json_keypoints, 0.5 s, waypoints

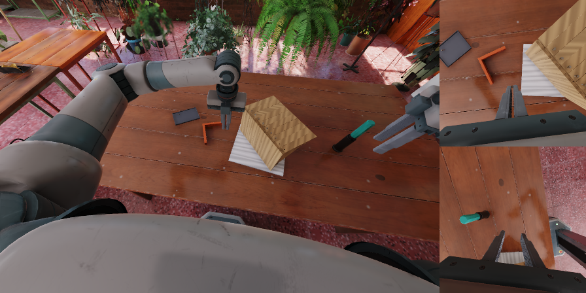R 453 -459 258, 0 0 -100, -93 36 0, 44. L 530 45 163, 6 0 -100, 2 -100 0, 6. Base. Camera 123 8 649, 52 8 -85, 15 -99 0
{"right": {"points": [452.7, -459.0, 377.9, 482.3, -470.7, 257.9, 422.9, -447.6, 257.9]}, "left": {"points": [522.7, 44.9, 283.1, 529.8, 31.6, 163.4, 529.2, 57.6, 163.3]}, "base": [0.0, 0.0, 0.000]}

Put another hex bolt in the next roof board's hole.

{"right": {"points": [452.8, -458.9, 377.9, 482.4, -470.6, 258.0, 423.0, -447.5, 257.9]}, "left": {"points": [451.0, -45.0, 306.1, 479.9, -81.1, 194.9, 492.0, -65.2, 194.7]}, "base": [-0.1, 0.1, 0.000]}
